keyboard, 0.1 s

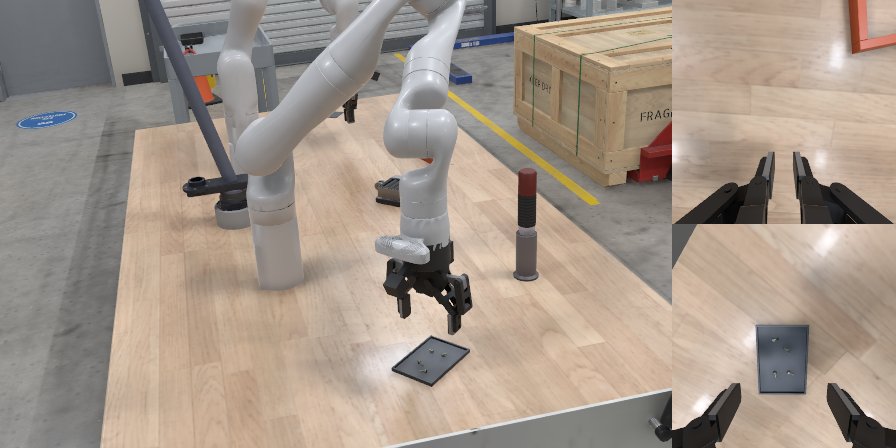R 91 671 1086, 0 100 0, -77 0 64, 85. L -18 646 2172, 0 100 -1, 27 -1 -96, 20. Camera 753, -4 41 91, 100 9 0

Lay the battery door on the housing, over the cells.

L> a4 r1 w23 q3
